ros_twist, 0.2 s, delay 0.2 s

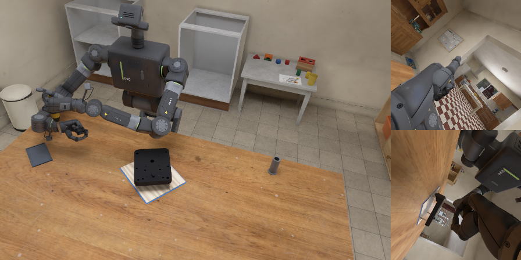R 431 -116 140, 38 91 -20, -92 38 0, 0, tips 18 40 107, 19 52 108, 7 45 63, -10 43 56, -22 42 51. L 465 -247 391, -25 -96 11, -96 23 -19, 0, tips 66 -95 79, 21 -34 65, 6 -30 59, -11 -27 54, -29 -43 71. Base. Camera 1317 625 1126, -75 -17 -65, -27 96 7

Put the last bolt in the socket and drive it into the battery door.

right_twist: {linear: {x: 0.000, y: 0.000, z: 0.000}, angular: {x: 0.00, y: 0.00, z: 0.00}}
right_gripper: {position: 0.000}
right_thumb: {thumb_x: 0.000, thumb_y: 0.000, thumb_z: 0.000}
right_index: {index_x: 0.000, index_y: 0.000, index_z: 0.000}
right_middle: {middle_x: 0.000, middle_y: 0.000, middle_z: 0.000}
right_ring: {ring_x: 0.000, ring_y: 0.000, ring_z: 0.000}
right_little: {little_x: 0.000, little_y: 0.000, little_z: 0.000}
left_twist: {linear: {x: -0.075, y: 0.108, z: -0.030}, angular: {x: 0.03, y: -0.01, z: 0.27}}
left_gripper: {position: 0.001}
left_thumb: {thumb_x: 0.000, thumb_y: 0.000, thumb_z: 0.000}
left_index: {index_x: 0.000, index_y: 0.000, index_z: 0.000}
left_middle: {middle_x: 0.000, middle_y: 0.000, middle_z: 0.000}
left_ring: {ring_x: 0.000, ring_y: 0.000, ring_z: 0.000}
left_little: {little_x: 0.000, little_y: 0.000, little_z: 0.000}
cmd_vel: {linear: {x: 0.000, y: 0.000}, angular: {z: 0.00}}
